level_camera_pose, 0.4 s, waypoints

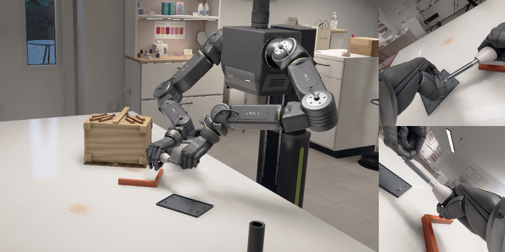R -86 558 1533, -27 87 -42, -52 -50 -70, 0, tips 13 39 102, 17 46 104, 5 27 97, -11 39 103, -24 39 91. L 14 528 1447, -15 97 17, 76 0 65, 0, tips 15 -35 90, 16 -45 92, 5 -37 52, -9 -37 47, -19 -35 42. Base. Camera 622, 1 26 97, 100 -4 0
R479640633473587458448450430000t500500500i500500500m500500500r500500500l500500500 L504632612485597517576500565000t500500500i500500500m500500500r500500500l500500500 B500500500

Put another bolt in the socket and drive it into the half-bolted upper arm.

R479639633474587458448451430000t499517492i500487494m500499499l500498499 Lt502484488i504516487
